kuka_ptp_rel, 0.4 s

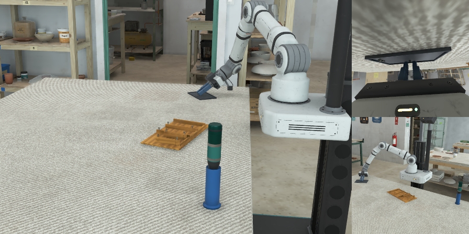R joints 69 63 85 66 63 37, 443 -482 781, 73 36 -58, -44 90 0, 11. Torso joints 480. Base. Camera 301 1738 1335, 11 -95 -30, -99 -12 1

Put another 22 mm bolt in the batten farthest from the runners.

PTP_REL {A1 -0.02, A2 0.42, A3 -0.24, A4 0.09, A5 -0.09, A6 -0.16}
